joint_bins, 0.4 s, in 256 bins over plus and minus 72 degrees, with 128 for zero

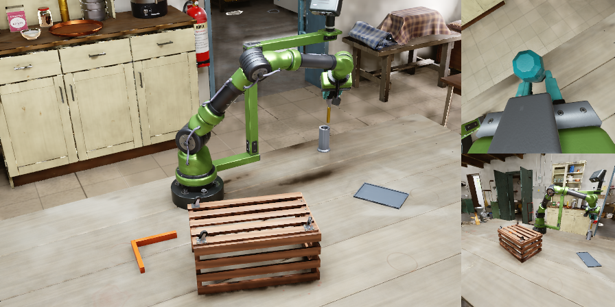R joints -44 36 50 81 -3 72 -100, -23 515 243, -64 26 -73, 38 93 0, 29. Camera 1514 -548 981, -81 36 -46, 42 90 -4

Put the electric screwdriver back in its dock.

112 142 125 113 112 140 118 0
